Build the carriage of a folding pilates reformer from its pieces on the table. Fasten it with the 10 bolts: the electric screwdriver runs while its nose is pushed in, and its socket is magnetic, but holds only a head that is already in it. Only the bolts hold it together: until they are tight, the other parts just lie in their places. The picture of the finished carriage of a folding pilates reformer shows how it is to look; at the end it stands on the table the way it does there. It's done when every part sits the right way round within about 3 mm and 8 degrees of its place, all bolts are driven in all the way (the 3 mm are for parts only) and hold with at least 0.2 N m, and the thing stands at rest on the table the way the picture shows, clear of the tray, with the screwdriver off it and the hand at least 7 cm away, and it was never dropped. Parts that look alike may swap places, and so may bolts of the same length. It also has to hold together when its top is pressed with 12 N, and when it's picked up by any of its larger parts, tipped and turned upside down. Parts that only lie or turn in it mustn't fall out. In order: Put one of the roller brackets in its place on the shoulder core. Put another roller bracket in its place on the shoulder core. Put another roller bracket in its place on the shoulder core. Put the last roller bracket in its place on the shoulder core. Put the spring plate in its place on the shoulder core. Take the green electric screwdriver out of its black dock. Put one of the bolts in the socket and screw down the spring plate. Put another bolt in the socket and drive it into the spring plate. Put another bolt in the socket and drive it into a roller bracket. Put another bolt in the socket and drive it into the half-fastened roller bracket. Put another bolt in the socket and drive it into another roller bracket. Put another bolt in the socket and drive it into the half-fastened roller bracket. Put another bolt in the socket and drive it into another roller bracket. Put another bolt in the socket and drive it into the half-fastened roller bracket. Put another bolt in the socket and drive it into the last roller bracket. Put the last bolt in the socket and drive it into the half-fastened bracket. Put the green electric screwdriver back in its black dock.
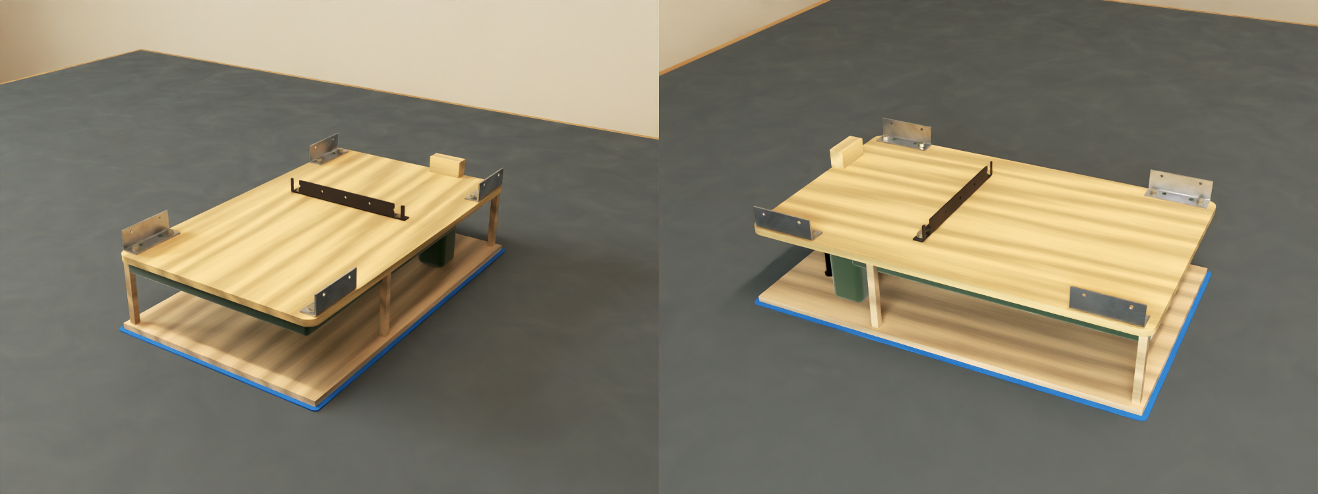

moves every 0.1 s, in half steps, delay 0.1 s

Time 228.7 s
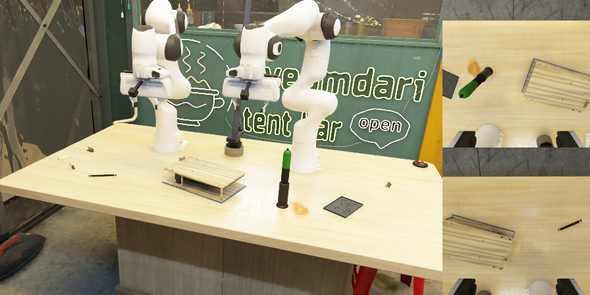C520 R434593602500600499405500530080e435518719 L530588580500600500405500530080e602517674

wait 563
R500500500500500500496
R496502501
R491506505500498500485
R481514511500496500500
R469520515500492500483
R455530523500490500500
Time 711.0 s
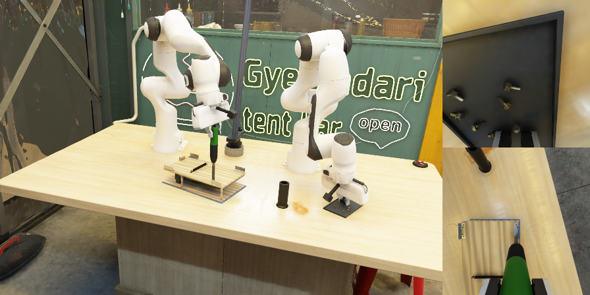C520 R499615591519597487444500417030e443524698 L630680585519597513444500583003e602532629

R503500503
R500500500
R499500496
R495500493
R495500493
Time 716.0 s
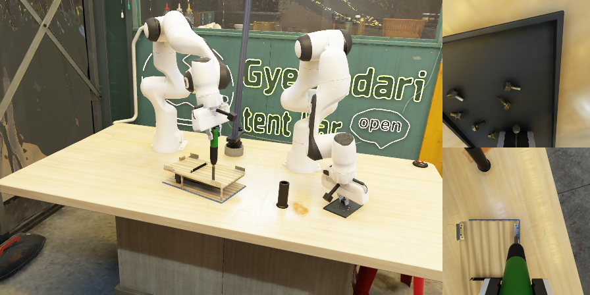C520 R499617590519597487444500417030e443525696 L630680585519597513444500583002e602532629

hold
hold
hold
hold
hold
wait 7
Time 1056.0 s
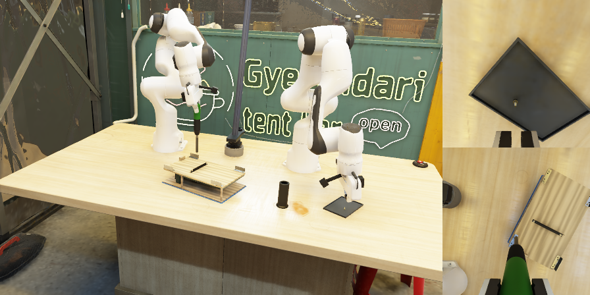C520 R480608654524597497488500401030e437525766 L629670573510599500504499600009e606528635

hold
hold
hold
hold
hold
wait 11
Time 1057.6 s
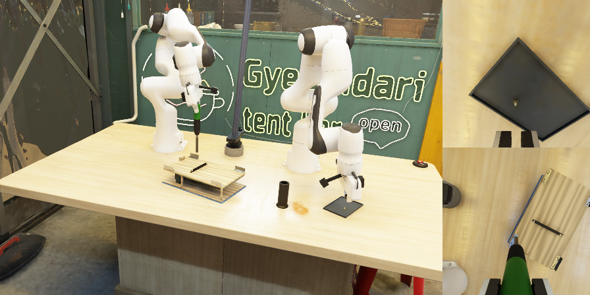C520 R480608654524597497488500401030e437525766 L629670573510599500504499600009e606528635

hold
hold
hold
hold
hold
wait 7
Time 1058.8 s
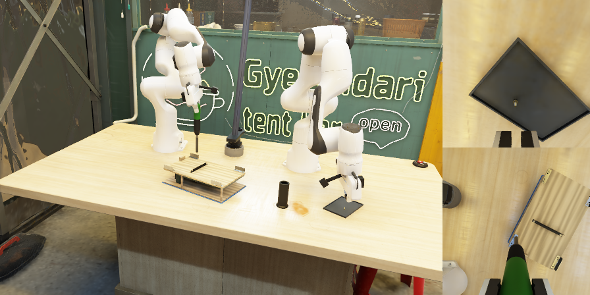C520 R480608654524597497488500401030e437525766 L629670573510599500504499600009e606528635

hold
hold
hold
hold
hold
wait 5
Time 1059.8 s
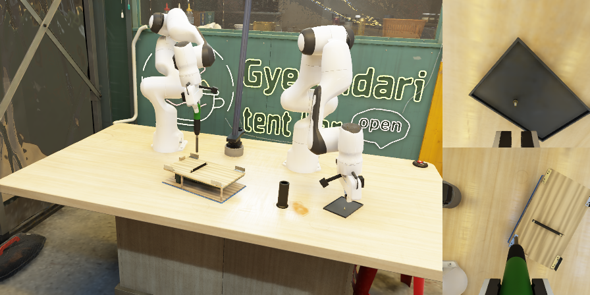C520 R480608654524597497488500401030e437525766 L629670573510599500504499600009e606528635

hold
hold
hold
hold
hold
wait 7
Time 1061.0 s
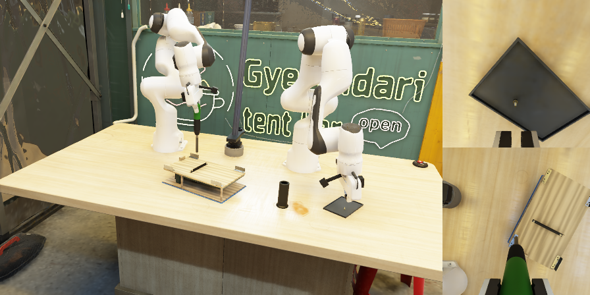C520 R480608654524597497488500401030e437525766 L629670573510599500504499600009e606528635

hold
hold
hold
hold
hold
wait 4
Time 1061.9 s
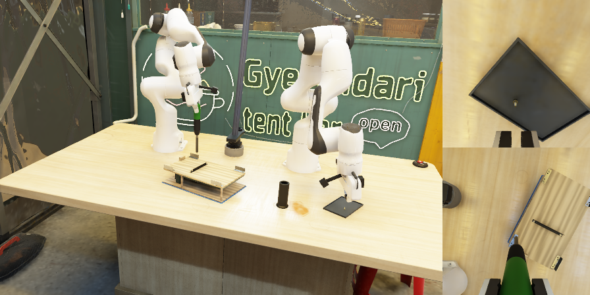C520 R480608654524597497488500401030e437525766 L629670573510599500504499600009e606528635

hold
hold
hold
hold
hold
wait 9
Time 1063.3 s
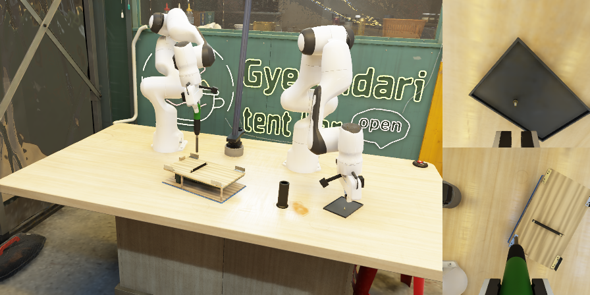C520 R480608654524597497488500401030e437525766 L629670573510599500504499600009e606528635

hold
hold
hold
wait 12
L500500500499500496500
L498502501499500492500
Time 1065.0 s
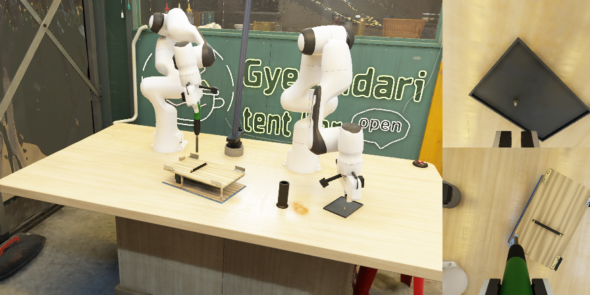C520 R480608654524597497488500401030e437525766 L629670573511599500504499600009e606528635

L496504499501498485500
L496506499501496478500
L494506500501496474500
L494504500500496470500
L493504498500496470500e409524495
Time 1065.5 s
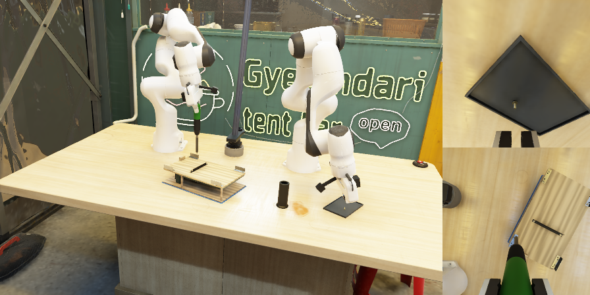C520 R480608654524597497488500401030e437525766 L628672573528596501501498600009e596530633

L493504498500496470500
L491504499500496470500
L491504499500496470500
L494508500499496473500
L498512501498498477500
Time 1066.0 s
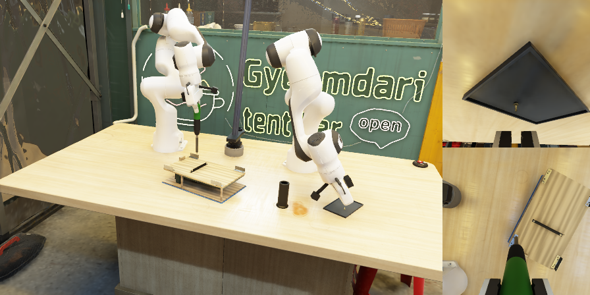C520 R480608654524597497488500401030e437525766 L626673573551586503496499600009e574537633

L503518501501500485500
L506522500
L508520499
L504516501500500500500
L504512501
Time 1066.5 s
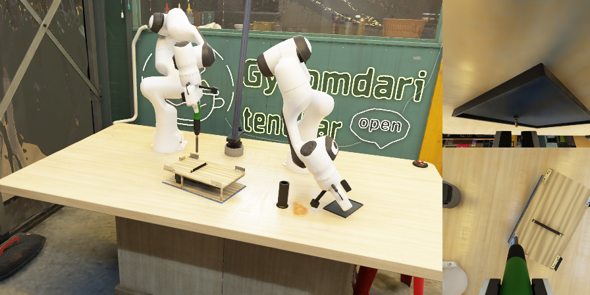C520 R480608654524597497488500401030e437525766 L627677573559581503495499600009e565545631

L503510501
L500506500
hold
L502502499
L502502499500500500497
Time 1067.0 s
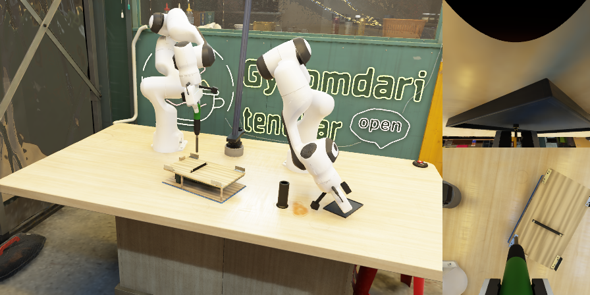C520 R480608654524597497488500401030e437525766 L627679573559581503495499600009e565547629

L500500500
hold
L500500500500500500497
hold
L500500500
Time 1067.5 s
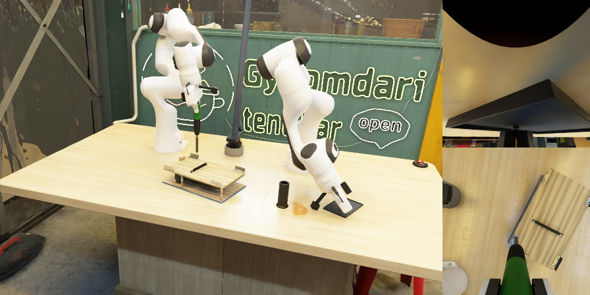C520 R480608654524597497488500401030e437525766 L627679573559581503495499600001e565547629

hold
hold
L500500500500500500506
hold
hold
hold
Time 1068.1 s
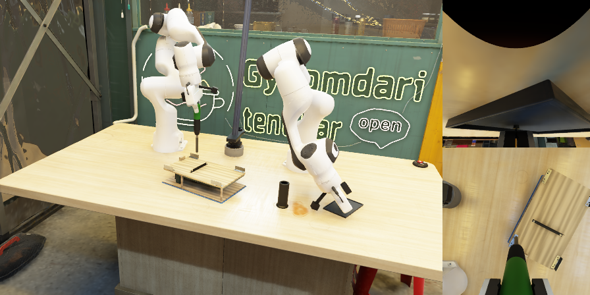C520 R480608654524597497488500401030e437525766 L627679573559581503495499600002e565547629

hold
L500500500500500500506
hold
hold
hold
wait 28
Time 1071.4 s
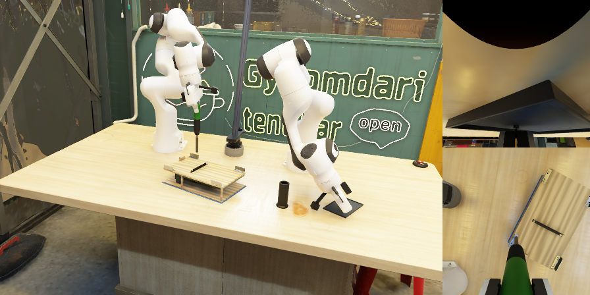C520 R480608654524597497488500401030e437525766 L627679573559581503495499600002e565547629

hold
hold
hold
hold
hold
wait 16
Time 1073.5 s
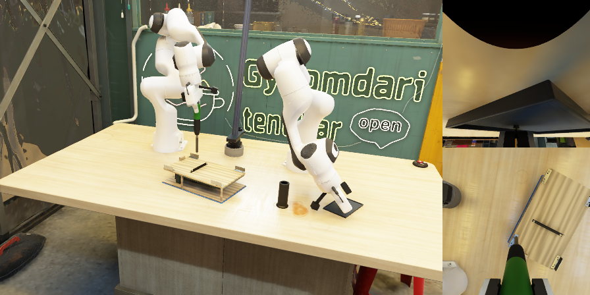C520 R480608654524597497488500401030e437525766 L627679573559581503495499600002e565547629

hold
hold
hold
hold
hold
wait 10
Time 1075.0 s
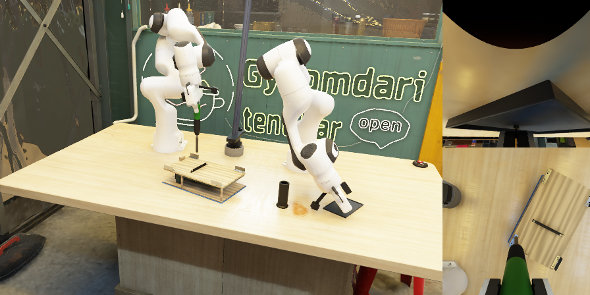C520 R480608654524597497488500401030e437525766 L627679573559581503495499600002e565547629

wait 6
L500498500
L500494500
L500492500499500504500
L500490500500500511500
L500492500499500520500
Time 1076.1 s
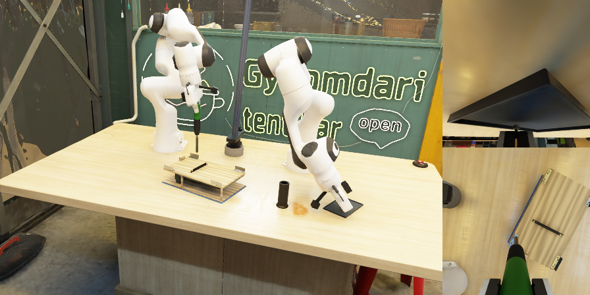C520 R480608654524597497488500401030e437525766 L627678573557582503495499600002e566546630

L498496501499500526500
L498498501499498528500
L497496499499498528500
L499496498498500530500
L502496499498500530500
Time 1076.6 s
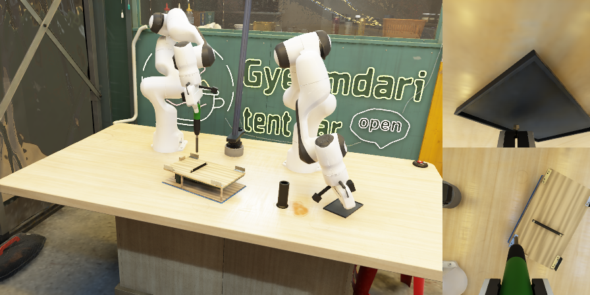C520 R480608654524597497488500401030e437525766 L627677573538593502495499600002e582537629

L502498499500500530500
L500498500498500530500
L500500500498500530500
L500500500498498530500
L500500500500498530500
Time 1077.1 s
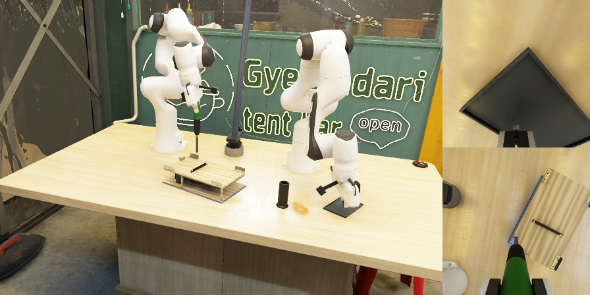C520 R480608654524597497488500401030e437525766 L627677573512599501496499600002e604532629

L500500500498500530500
L500502500498500530500
L500502500501500532500
L498502501501500532500
L498502501498500530500
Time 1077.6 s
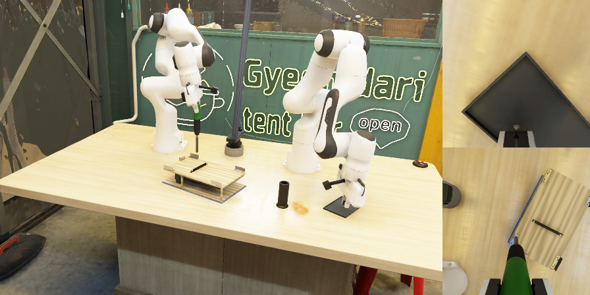C520 R480608654524597497488500401030e437525766 L627677573486599500496499600002e621532632

L496506501498498530500
L497506499500498530500
L498506501501500525500
L500506500499500520500
L498506501498500513500
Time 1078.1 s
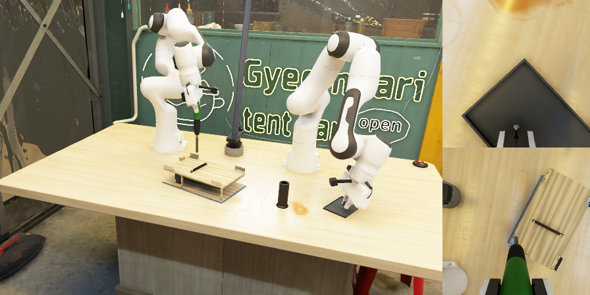C520 R480608654524597497488500401030e437525766 L626678573464593499496499600002e634534634

L498508501
hold
L500504500
L502502499
L500502500
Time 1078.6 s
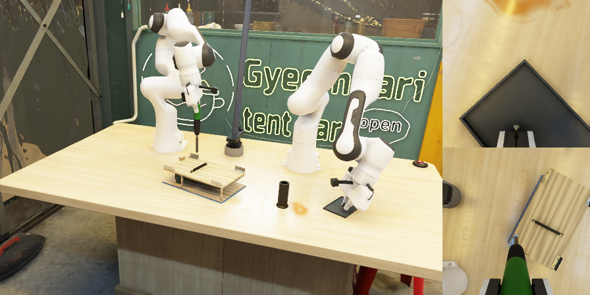C520 R480608654524597497488500401030e437525766 L626679573459591499496500600002e637536634

hold
L500500500500500500515
L500500500500500500509
hold
L500500500500500500497
hold
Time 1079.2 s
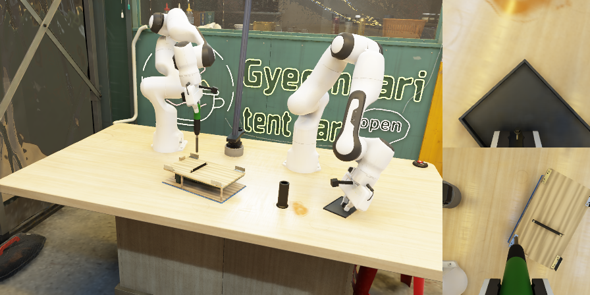C520 R480608654524597497488500401030e437525766 L626679573459591499496500600012e638536634

hold
L500500500500500500497
L500496500
L500492500
L500484500501500497500
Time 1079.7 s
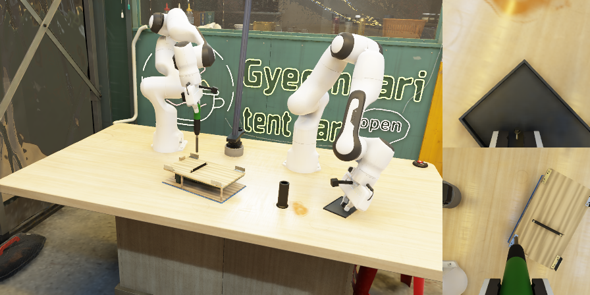C520 R480608654524597497488500401030e437525766 L626679573459591499496500600011e638536634

L500480500500500494500
L501480497501500485500
L502484499502500476500
L502486499502500471500
L504488501501500468500
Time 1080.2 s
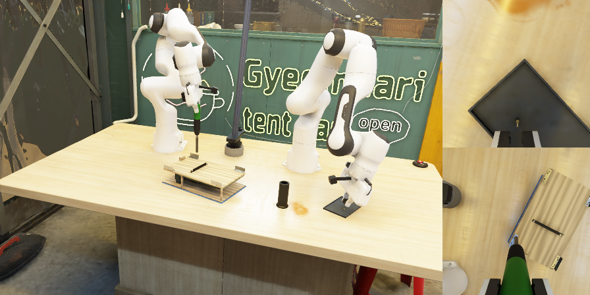C520 R480608654524597497488500401030e437525766 L627674573471596500496499600011e631532636

L504488501500500466500
L504488501500500466500
L504488501501500468500
L504488501502502470500
L502490499500502477500
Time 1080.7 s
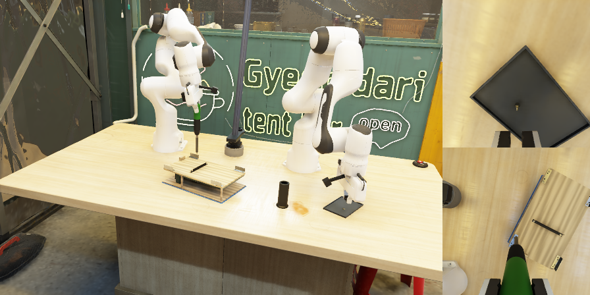C520 R480608654524597497488500401030e437525766 L628671573500600501495499600011e617528636

L502494499498500484500
L500498500499500492500
hold
hold
hold
hold
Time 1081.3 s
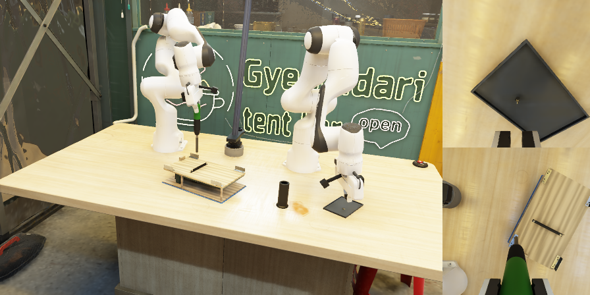C520 R480608654524597497488500401030e437525766 L628670573510600501495500600011e612528637

hold
hold
hold
hold
hold
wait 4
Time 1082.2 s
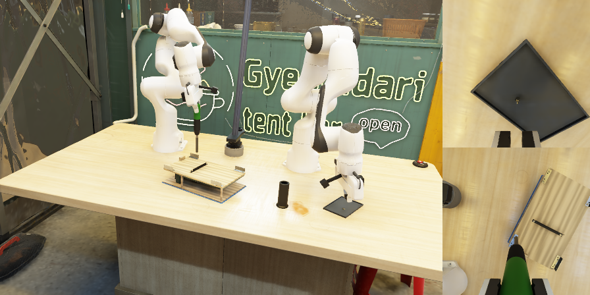C520 R480608654524597497488500401030e437525766 L628670573510600501495500600011e612528636

hold
hold
hold
hold
hold
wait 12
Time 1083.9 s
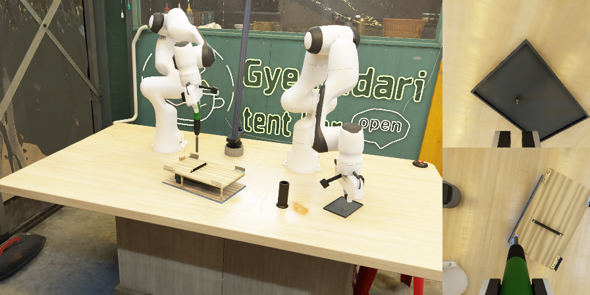C520 R480608654524597497488500401030e437525766 L628670573510600501495500600011e612528636

hold
hold
hold
hold
hold
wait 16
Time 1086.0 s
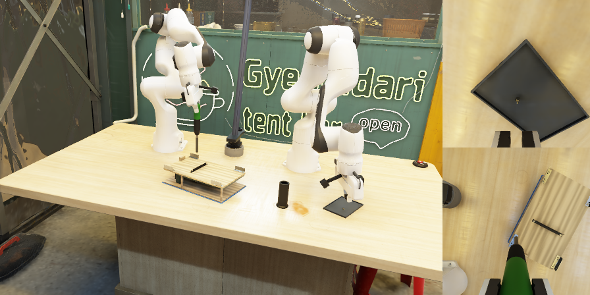C520 R480608654524597497488500401030e437525766 L628670573510600501495500600011e612528636

hold
hold
hold
hold
hold
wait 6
